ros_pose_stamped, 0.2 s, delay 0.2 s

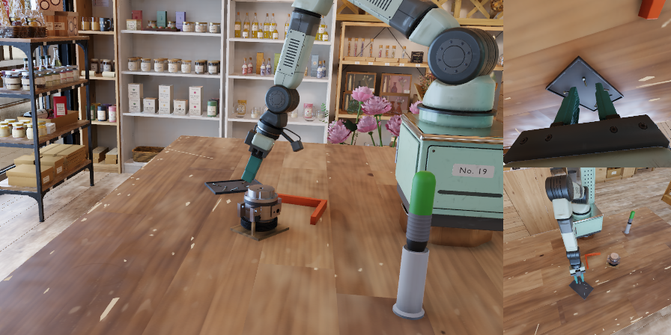R 464 -214 39, 35 -3 -93, 8 100 0, 31. Camera 312 1167 430, 10 -96 -26, -99 -11 3
pose: {position: {x: 0.4640, y: -0.2141, z: 0.0391}, orientation: {x: 0.041, y: 0.983, z: -0.005, w: 0.180}}
gripper: {position: 0.0311}

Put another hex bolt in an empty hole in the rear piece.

pose: {position: {x: 0.4596, y: -0.2156, z: 0.0352}, orientation: {x: 0.038, y: 0.953, z: -0.011, w: 0.301}}
gripper: {position: 0.0185}
